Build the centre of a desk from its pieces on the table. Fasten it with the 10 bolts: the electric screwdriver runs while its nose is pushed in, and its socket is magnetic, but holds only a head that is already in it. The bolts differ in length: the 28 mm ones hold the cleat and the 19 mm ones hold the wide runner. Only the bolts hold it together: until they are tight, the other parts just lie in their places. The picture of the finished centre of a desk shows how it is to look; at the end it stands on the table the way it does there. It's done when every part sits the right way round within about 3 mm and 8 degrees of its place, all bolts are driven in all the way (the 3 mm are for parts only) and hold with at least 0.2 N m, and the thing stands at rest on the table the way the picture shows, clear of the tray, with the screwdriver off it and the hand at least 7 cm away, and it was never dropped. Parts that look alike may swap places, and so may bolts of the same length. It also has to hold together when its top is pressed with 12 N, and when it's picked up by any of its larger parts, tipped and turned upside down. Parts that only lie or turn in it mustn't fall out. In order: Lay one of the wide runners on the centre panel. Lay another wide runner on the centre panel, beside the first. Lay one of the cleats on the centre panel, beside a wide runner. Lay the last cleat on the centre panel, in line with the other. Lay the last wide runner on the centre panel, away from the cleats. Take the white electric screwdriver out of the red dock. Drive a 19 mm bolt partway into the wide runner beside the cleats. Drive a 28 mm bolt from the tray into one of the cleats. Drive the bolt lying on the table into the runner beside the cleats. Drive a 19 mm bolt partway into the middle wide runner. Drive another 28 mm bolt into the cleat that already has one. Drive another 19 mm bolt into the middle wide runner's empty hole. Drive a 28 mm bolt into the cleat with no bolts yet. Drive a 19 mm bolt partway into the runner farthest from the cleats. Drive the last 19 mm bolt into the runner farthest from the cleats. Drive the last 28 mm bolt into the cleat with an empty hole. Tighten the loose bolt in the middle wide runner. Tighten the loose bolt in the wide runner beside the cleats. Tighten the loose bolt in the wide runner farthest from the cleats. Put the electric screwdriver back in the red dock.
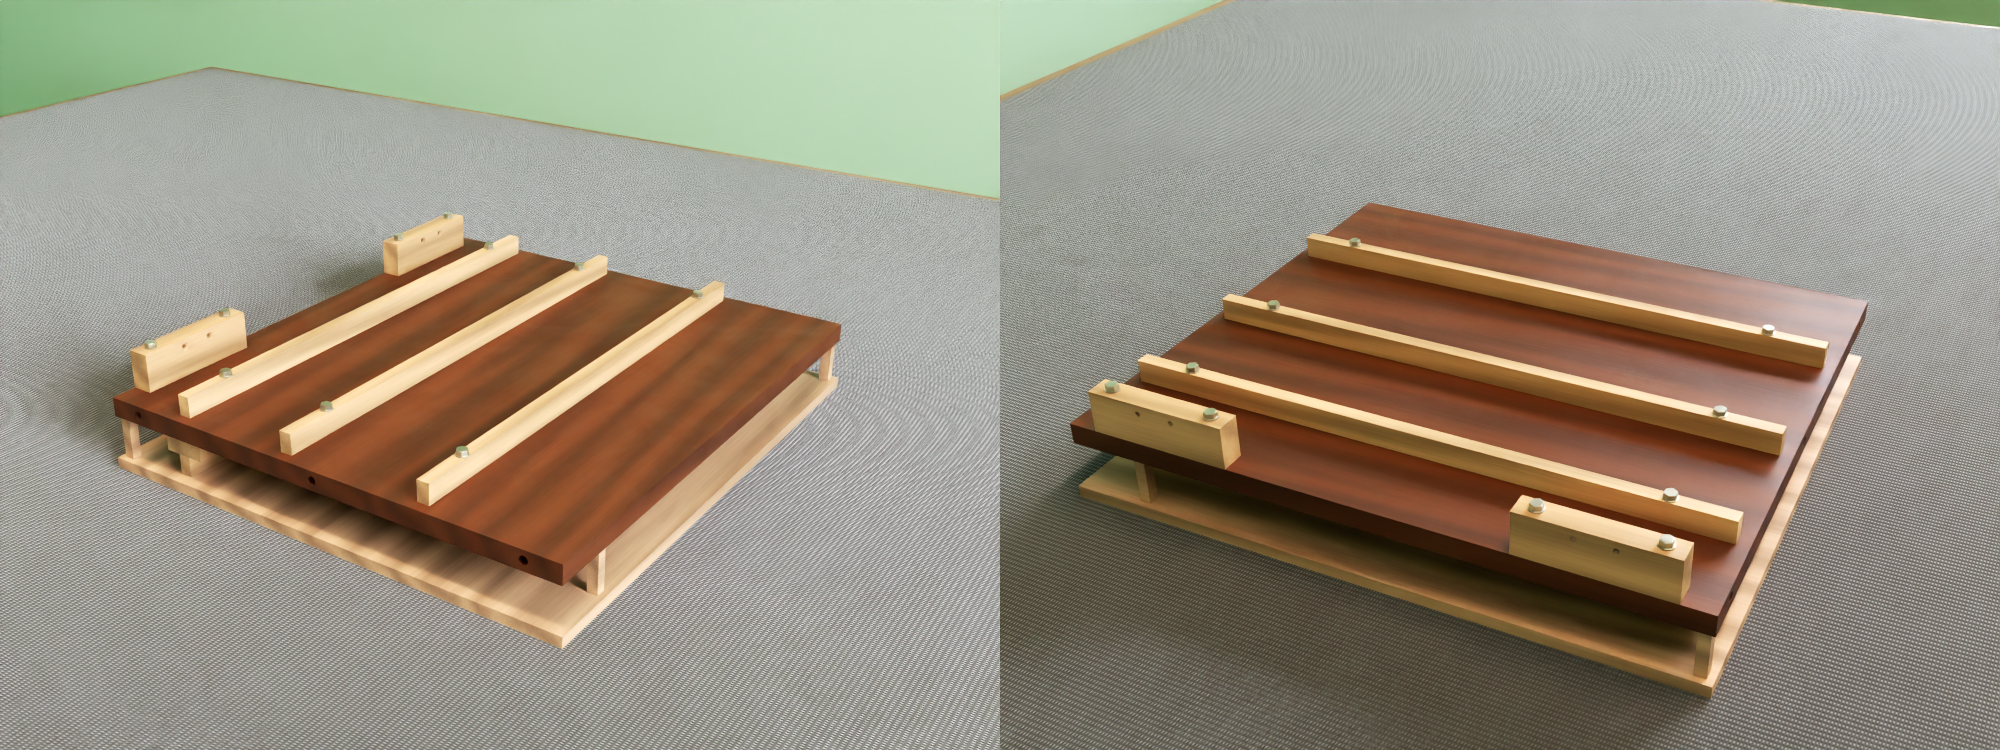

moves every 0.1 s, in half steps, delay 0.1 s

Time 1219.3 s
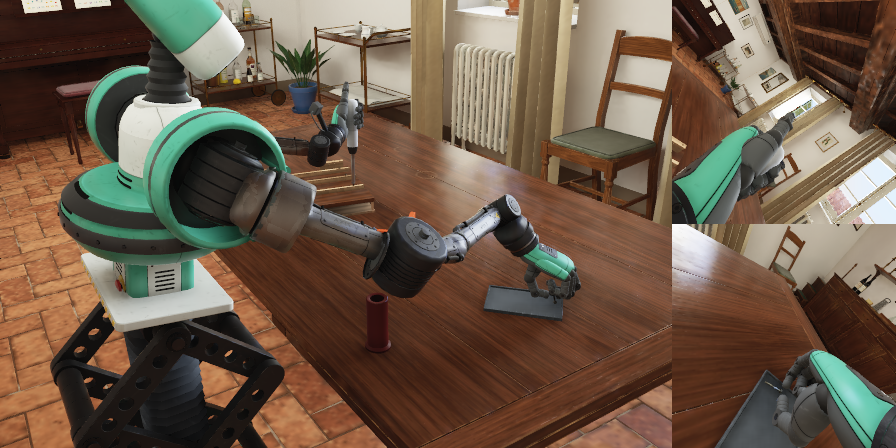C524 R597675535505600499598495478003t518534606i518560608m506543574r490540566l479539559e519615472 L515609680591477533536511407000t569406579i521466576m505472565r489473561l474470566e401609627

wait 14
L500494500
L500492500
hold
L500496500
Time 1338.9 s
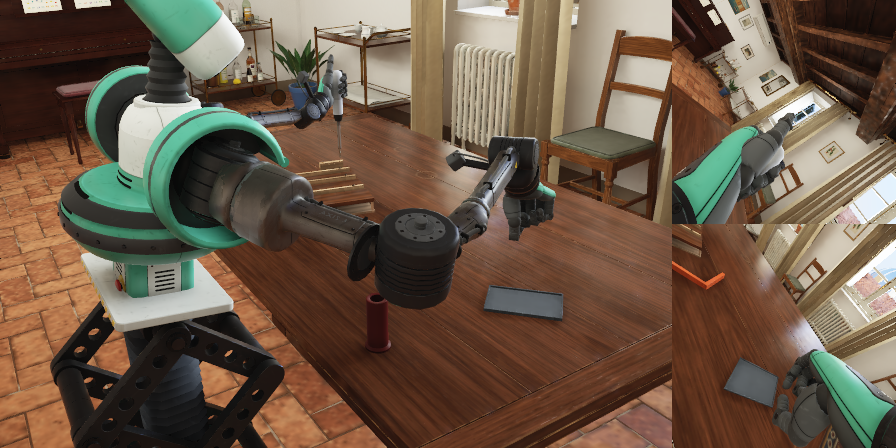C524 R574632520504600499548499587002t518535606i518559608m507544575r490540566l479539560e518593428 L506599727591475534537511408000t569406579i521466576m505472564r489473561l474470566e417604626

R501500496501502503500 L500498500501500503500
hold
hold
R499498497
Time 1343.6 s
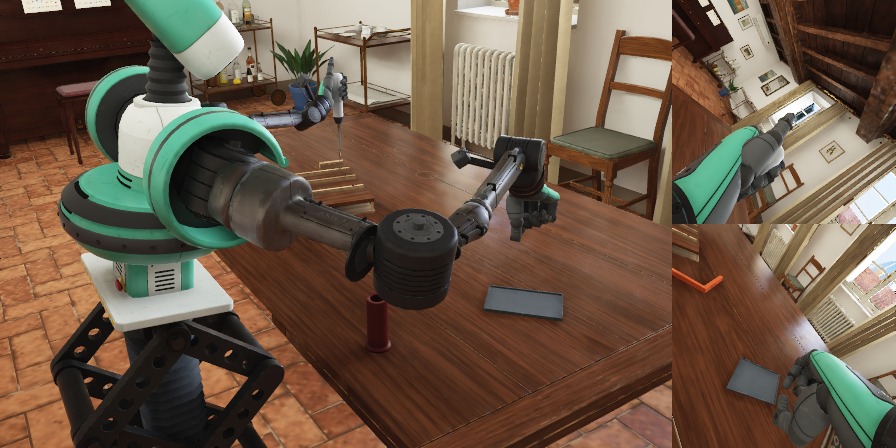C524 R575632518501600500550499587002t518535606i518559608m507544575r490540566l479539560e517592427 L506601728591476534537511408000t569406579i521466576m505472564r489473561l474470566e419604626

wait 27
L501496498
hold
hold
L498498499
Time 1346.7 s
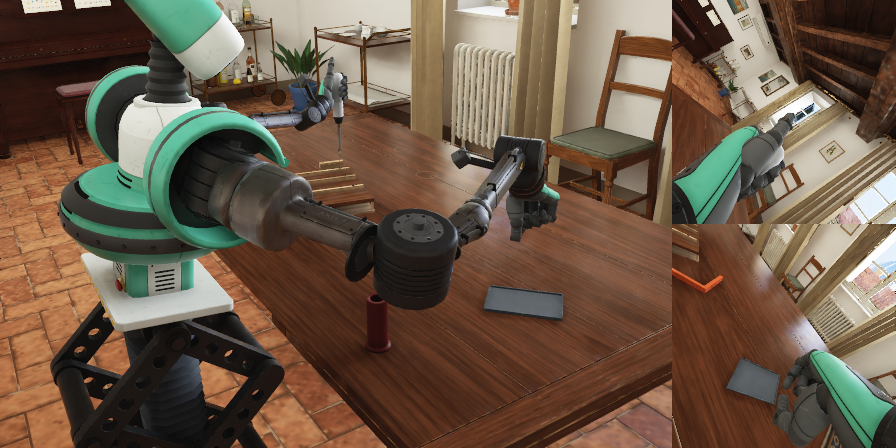C524 R575632518501600500550499587002t518535606i518559608m507544575r490540566l479539560e517592427 L506601727591476534537511408000t569406579i521466576m505472564r489473561l474470566e419604626

L498500499
L500502500
L500506500
L500506500
L498508499
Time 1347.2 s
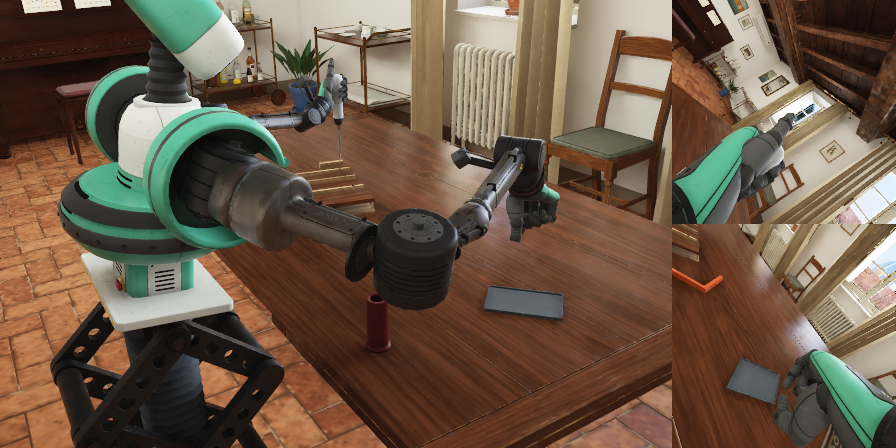C524 R575632518501600500550499587002t518535606i518559608m507544575r490540566l479539560e517592427 L506602727591476534537511408000t569406579i521466576m505472564r489473561l474470566e420604626

L498508499
L500508500
L500508500
L501508498
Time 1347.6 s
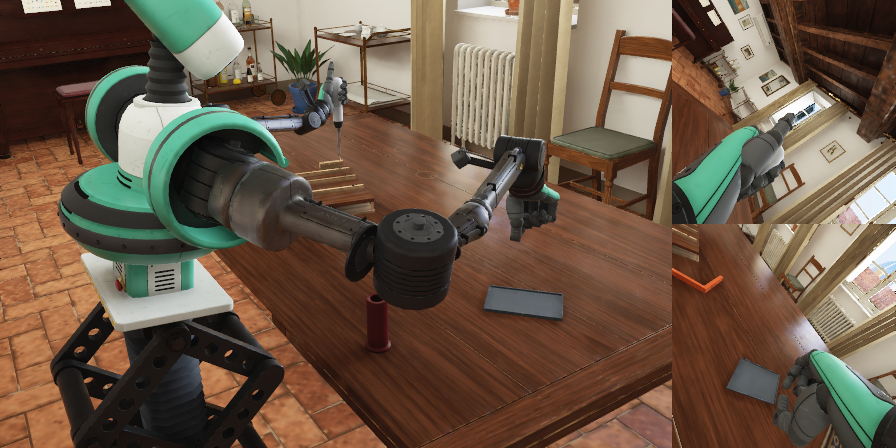C524 R575632518501600500550499587002t518535606i518559608m507544575r490540566l479539560e517592427 L506604727591476534537511408000t569406579i521466576m505472564r489473561l474470566e421605625

L500506500
L500504500
hold
L500502500
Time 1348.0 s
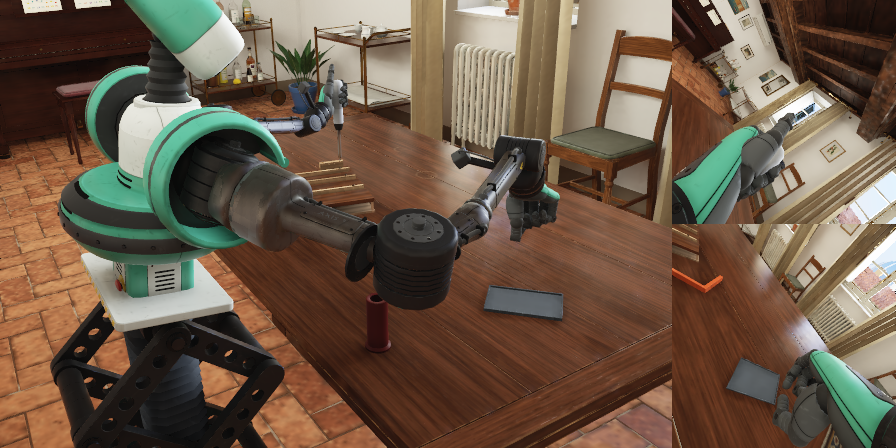C524 R575632518501600500550499587002t518535606i518559608m507544575r490540566l479539560e517592427 L506606727591476534537512408000t569406579i521466576m505472564r489473561l474470566e422605625

hold
L501500498
L499502497
hold
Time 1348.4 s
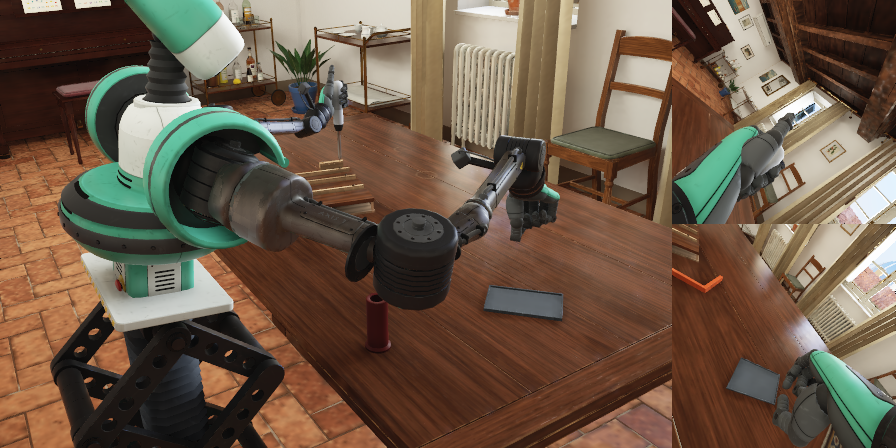C524 R575632518501600500550499587002t518535606i518559608m507544575r490540566l479539560e517592427 L506607727591476534537512408000t569406579i521466576m505472564r489473561l474470566e422605625

hold
L500498500
hold
L499498502
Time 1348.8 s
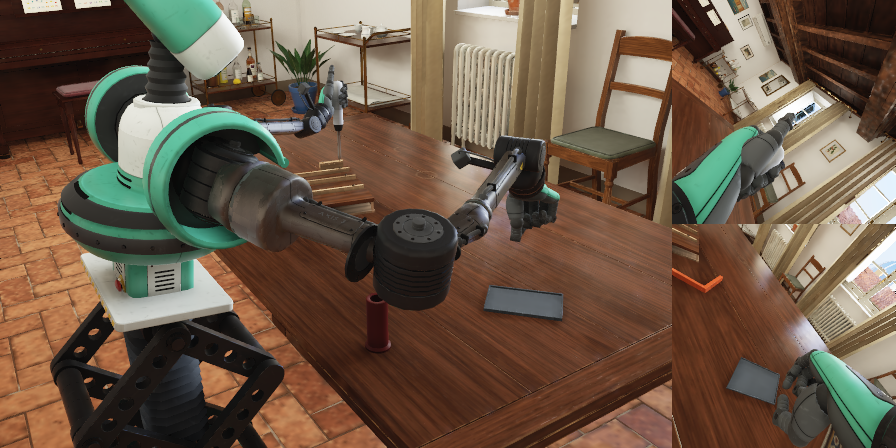C524 R575632518501600500550499587002t518535606i518559608m507544575r490540566l479539560e517592427 L506607727591476533537512408000t569406579i521466576m505472564r489473561l474470566e422605625

hold
hold
hold
hold
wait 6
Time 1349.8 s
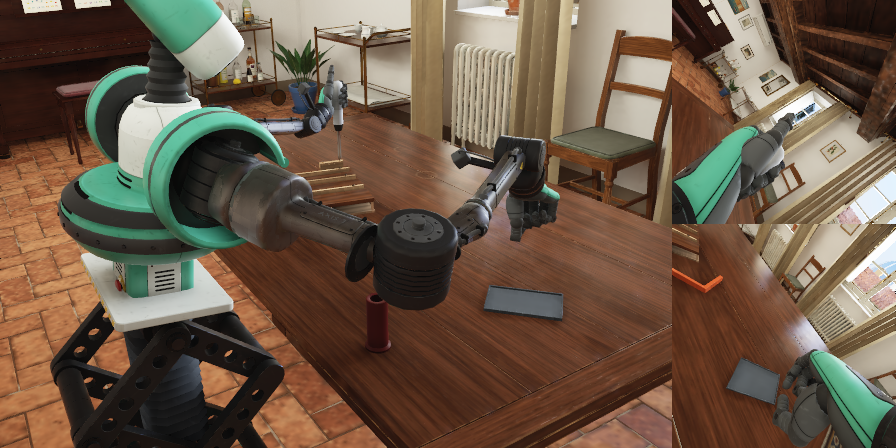C524 R575632518501600500550499587002t518535606i518559608m507544575r490540566l479539560e517592427 L506607727591476534537512408000t569406579i521466576m505472564r489473561l474470566e422605625

hold
hold
hold
hold
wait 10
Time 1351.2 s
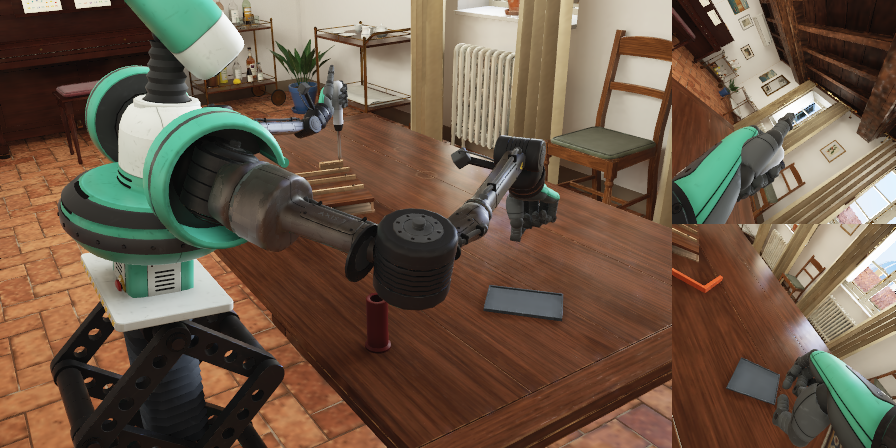C524 R575632518501600500550499587002t518535606i518559608m507544575r490540566l479539560e517592427 L506607727591476534537512408000t569406579i521466576m505472564r489473561l474470566e422605625

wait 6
L500502500
L500506500
L500510500
hold
L500510500
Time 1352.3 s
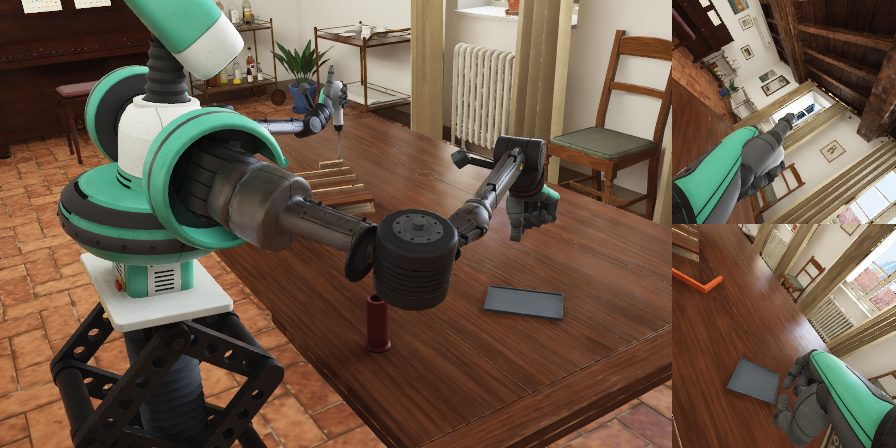C524 R574632518501600500550499587002t518535606i518559608m507544575r490540566l479539560e517592427 L506607727591476534537512408000t569406579i521466576m505472564r490473561l474470566e423605624

L499510502
L499512502
hold
hold
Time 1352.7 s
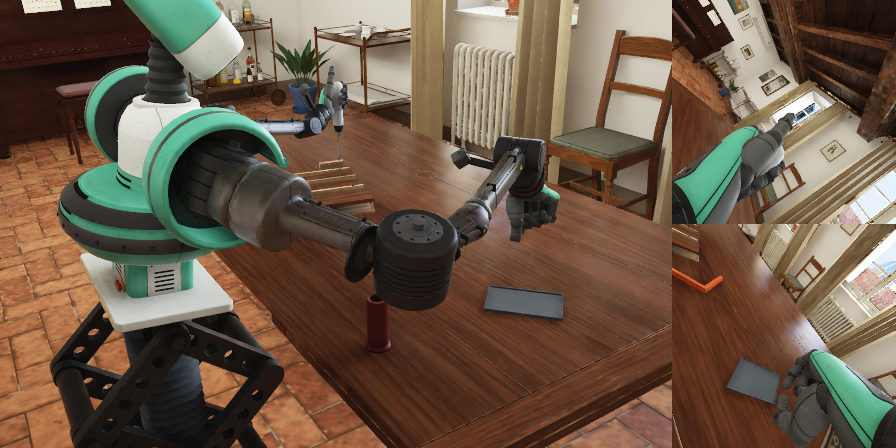C524 R574632518501600500550499587002t518535606i518559608m507544575r490540566l479539560e517592427 L506607727591476533537512408000t569406579i521466576m505472564r490473561l474470566e424605624

hold
hold
hold
Le505514491
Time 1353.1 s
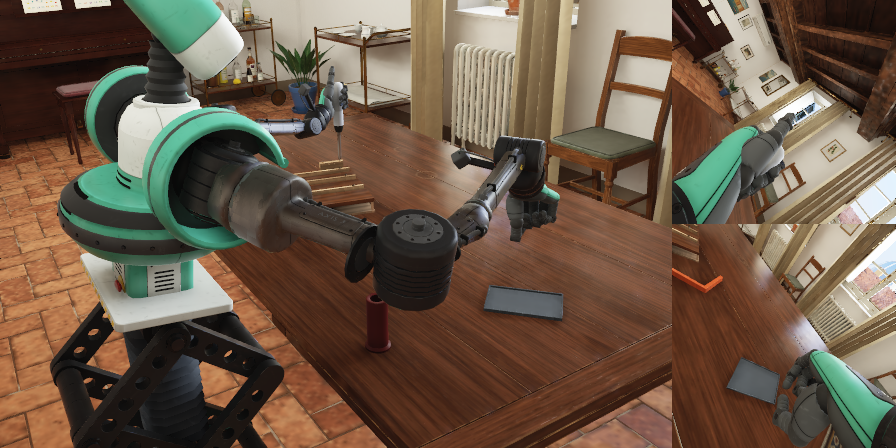C524 R574632518501600500550499587002t518535606i518559608m507544575r490540566l479539560e517592427 L506608727591476534537512408000t569406579i521466576m505472564r490473561l474470566e424605624

L498510499
hold
L498510499
L497512501
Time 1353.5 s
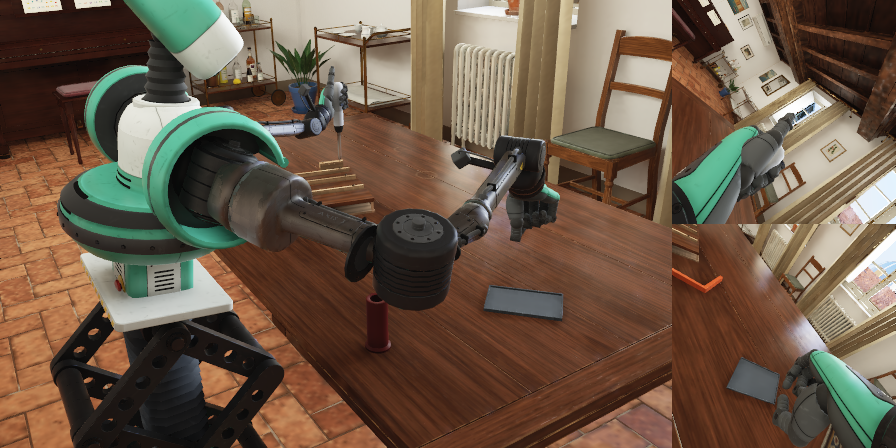C524 R574632518501600500550499587002t518535606i518559608m507544575r490540566l479539560e517592427 L506608727591476534537512408000t569406579i521466576m505472564r490473561l474470566e425607623

hold
L499512502
hold
hold
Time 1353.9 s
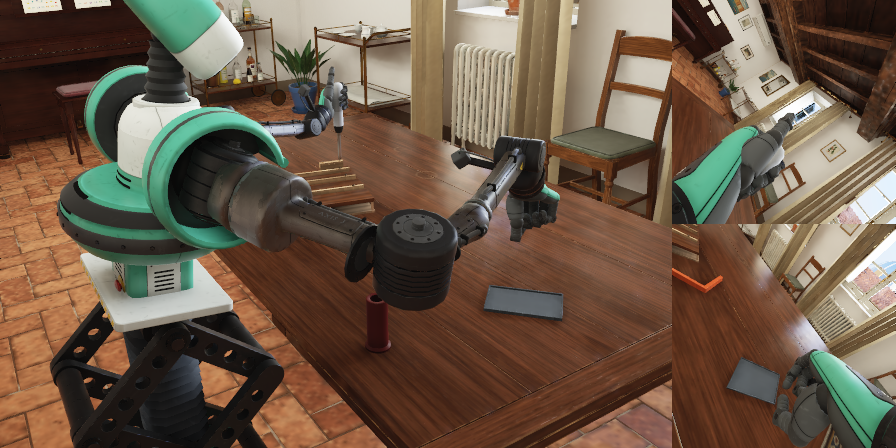C524 R574632518501600500550499587002t518535606i518559608m507544575r490540566l479539560e517592427 L506608727591476534537512408000t569406579i521466576m505472564r490473561l474470566e426606623

L498512499
L498514499
hold
hold
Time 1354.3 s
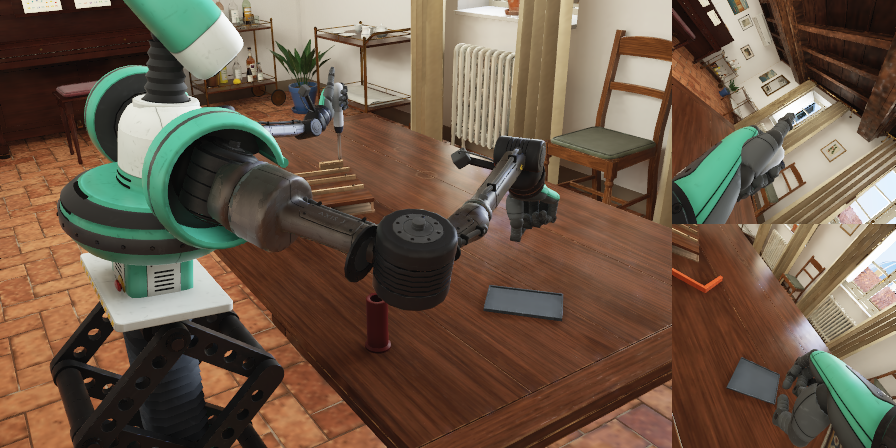C524 R574632518501600500550499587002t518535606i518559608m507544575r490540566l479539560e517592427 L506608727591476534537512408000t569406579i521466576m505472564r490473561l474470566e426606623

hold
hold
hold
L499514502
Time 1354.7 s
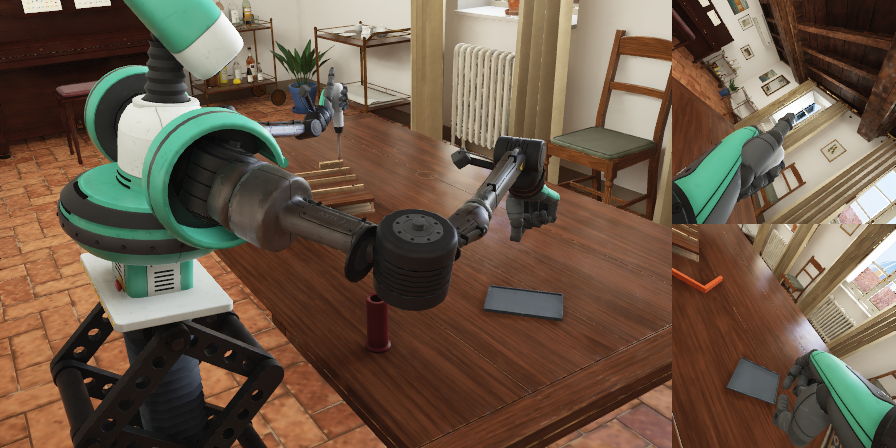C524 R574632518501600500550499587002t518535606i518559608m507544575r490540566l479539560e517592427 L506608727591476534537512408000t569406579i521466576m505472564r490473561l474470566e426606623

hold
hold
hold
hold
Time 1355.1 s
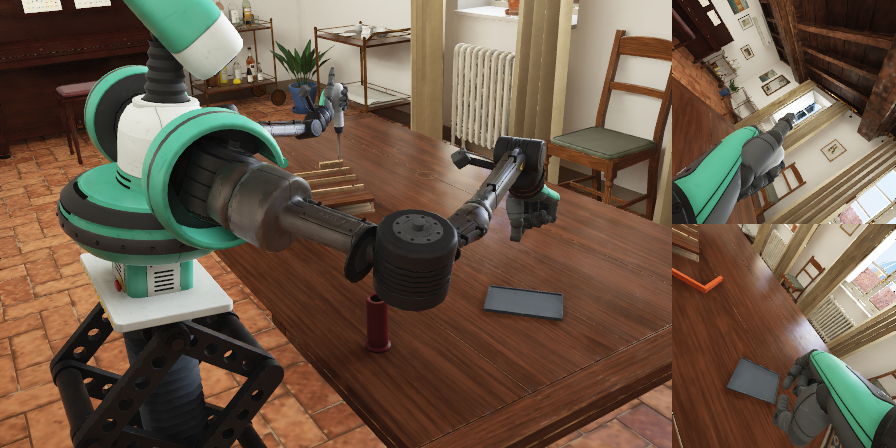C524 R574632518501600500550499587002t518535606i518559608m507544575r490540566l479539560e517592427 L506609727591476534537512408000t569406579i521466576m505472564r490473561l474470566e427606622

hold
hold
hold
hold
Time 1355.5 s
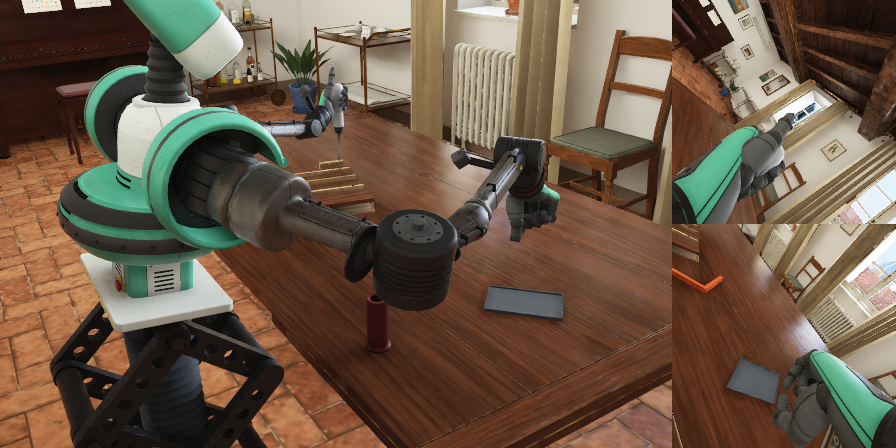C524 R574632518501600500550499587002t518535606i518559608m507544575r490540566l479539560e517592427 L506609727591476534537512408000t569406579i521466576m505472564r490473561l474470566e427606622

hold
L496512499
hold
hold
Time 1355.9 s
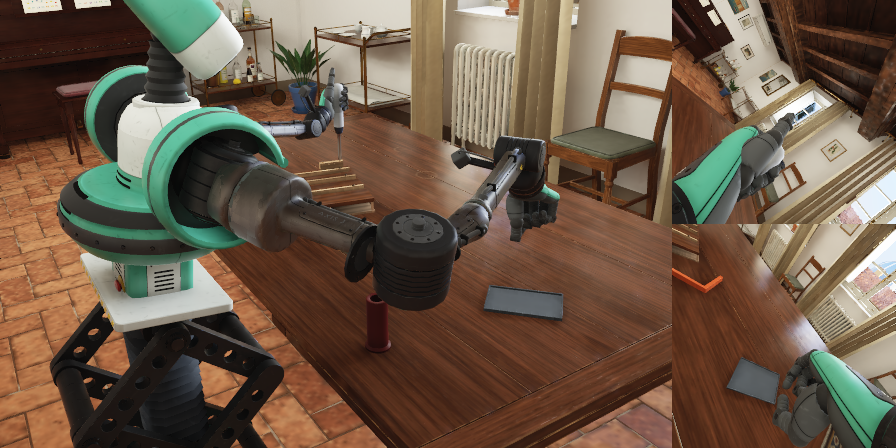C524 R574632518501600500550499587002t518535606i518559608m507544575r490540566l479539560e517592427 L506609727591476534537512408000t569406579i521466576m505472564r490473561l474470566e426606622

hold
L500514500
hold
hold
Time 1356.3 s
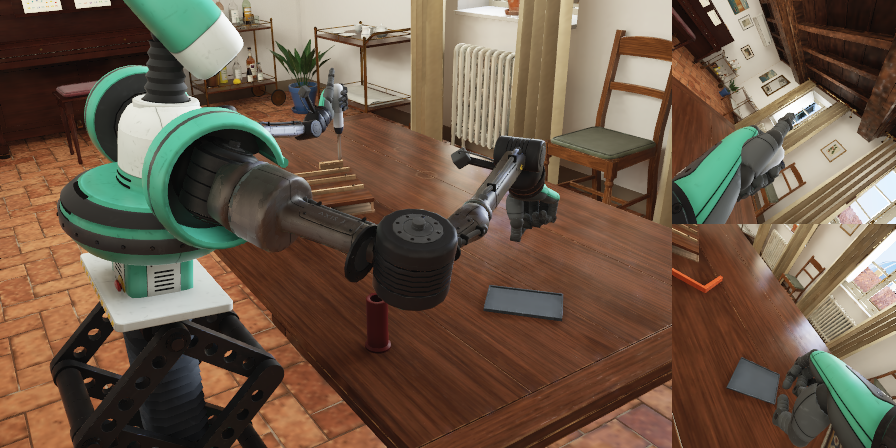C524 R574632518501600500550499587002t518535606i518559608m507544575r490540566l479539560e517592427 L506609727591476534537512408000t569406579i521466576m505472564r490473561l474470566e426606622

hold
hold
L497512501
hold
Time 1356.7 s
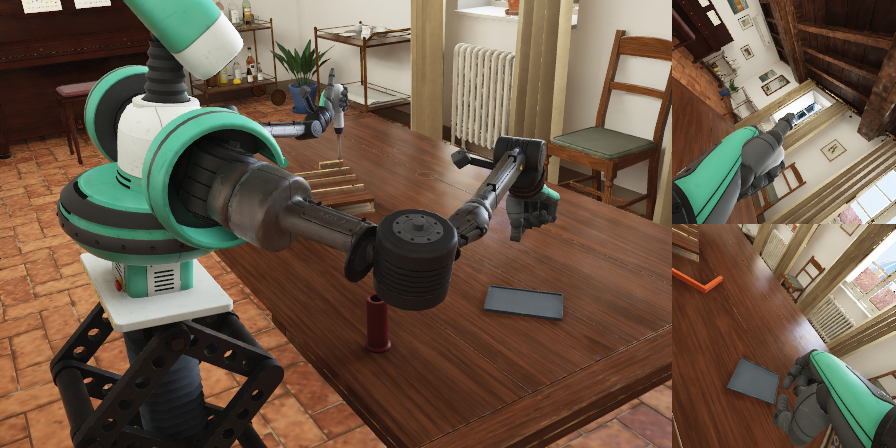C524 R574632518501600500550499587002t518535606i518559608m507544575r490540566l479539560e517592427 L506609727591476534537512408000t569406579i521466576m505472564r490473561l474470566e427606622

hold
L497512501
hold
hold
